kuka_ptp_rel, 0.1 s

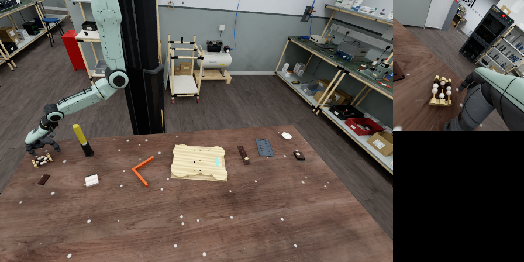R joints 38 -4 79 -12 -39 20, 427 -284 781, 0 0 -100, 63 -78 0, 62, tips 20 1 149, 19 111 150, 8 53 90, -14 48 79. Torso joints 829. Base. Camera 764 637 1592, -71 -19 -68, -34 94 9

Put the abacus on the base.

PTP_REL {A1 0.00, A2 -0.35, A3 1.44, A4 0.28, A5 -1.05, A6 -0.36}
GRIP(61.4)
